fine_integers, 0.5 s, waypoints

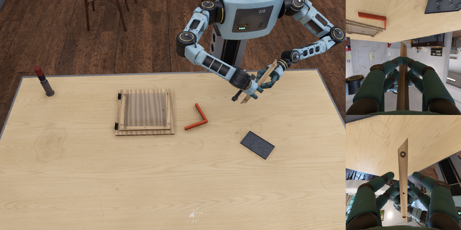R 480 -98 996, -33 55 -77, -86 -50 1, 35, tips 19 -26 131, 19 26 131, -19 26 131, -19 -26 131. L 447 -42 983, 48 -84 -26, 86 50 0, 0, tips 19 4 131, 19 -6 132, -19 -15 132, -19 15 132. Base. Camera 1272 -632 1995, -58 11 -81, 18 98 1
48023,-9791,99638,-23157,13327,8491,3548,1890,-2571,13073,1857,2597,13105,-1857,2595,13052,-1857,-2595,13112,44655,-4151,98313,9446,16455,-7277,0,1857,384,13081,1857,-647,13196,-1857,-1515,13226,-1857,1502,13168,0,0,0

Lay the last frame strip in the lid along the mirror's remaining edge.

47371,-8639,98043,-23231,13247,8423,3558,1890,-2577,13069,1857,2549,13097,-1857,2603,13045,-1857,-2549,13104,44644,-4154,98326,9442,16450,-7282,0,1857,-891,12385,1857,1505,12016,-1857,918,12090,-1857,-753,12132,0,-4,-1
